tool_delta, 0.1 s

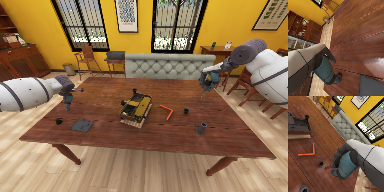R 398 331 520, 11 99 -4, -28 7 96, 22, tips 22 31 152, 34 74 153, 9 73 154. L -599 529 545, -25 92 -32, 59 -12 -80, 33, tips 21 -21 153, 21 -95 155, 9 -54 93. Base. Head 0 38. Camera 663, 0 62 79, 100 0 0

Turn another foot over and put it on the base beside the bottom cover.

R458472499501500511485t504521494i497487495m499495498 L487493512498484491500t500500500i500500500m500500500 B500500500 E499501
